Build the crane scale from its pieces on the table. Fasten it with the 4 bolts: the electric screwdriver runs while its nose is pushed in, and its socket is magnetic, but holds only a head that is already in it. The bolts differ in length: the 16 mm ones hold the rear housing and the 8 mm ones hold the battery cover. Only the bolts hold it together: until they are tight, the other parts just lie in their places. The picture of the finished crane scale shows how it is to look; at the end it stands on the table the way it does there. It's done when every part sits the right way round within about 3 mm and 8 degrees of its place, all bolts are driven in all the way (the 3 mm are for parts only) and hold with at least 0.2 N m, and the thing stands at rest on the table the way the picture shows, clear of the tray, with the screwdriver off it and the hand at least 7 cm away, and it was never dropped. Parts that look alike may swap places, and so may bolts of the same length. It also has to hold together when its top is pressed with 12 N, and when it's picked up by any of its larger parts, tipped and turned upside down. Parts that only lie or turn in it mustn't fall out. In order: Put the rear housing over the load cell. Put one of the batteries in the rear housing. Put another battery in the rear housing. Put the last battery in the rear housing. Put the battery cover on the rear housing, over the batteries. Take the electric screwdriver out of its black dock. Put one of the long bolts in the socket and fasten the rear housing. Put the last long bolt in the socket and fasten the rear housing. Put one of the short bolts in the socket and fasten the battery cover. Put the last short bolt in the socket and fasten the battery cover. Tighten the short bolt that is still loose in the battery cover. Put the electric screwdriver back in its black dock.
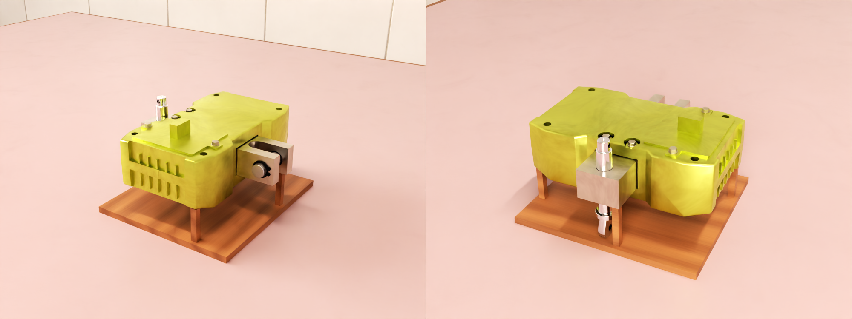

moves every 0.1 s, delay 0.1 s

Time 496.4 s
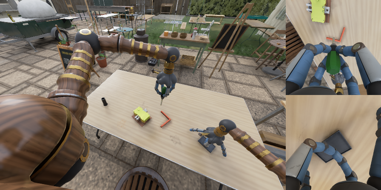C545 R631710321499600500572500569000t500492662i634500667m500508662r366500667e658620222 L537625380499600500488500599025t500522678i522500679m500477678r478500678e435537371 E523546

Lt503474483
Rr499500499 Lt503474483
Rr498500498 Lt503474483
Rr499500499 Lt503474483
Rr501500500 Lt503474483r538500473
Rr501500501 Lt503474483
Lt503474483
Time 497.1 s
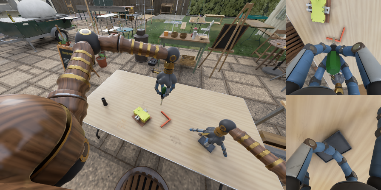C545 R631710321499600500572500569000t500492662i636500666m500508662r363500665e658620222 L537625380499600500488500599025t500522678i522500679m500477678r478500678e435537371 E523546

Lt503474483
Lt503474483
Lt503474483
Lt503474483
Lt503474483
Lt503474483
Lt503474483
Lt503474483i461501472
Lt503474484
Lt503474484
Lt503474484
Lt503474483
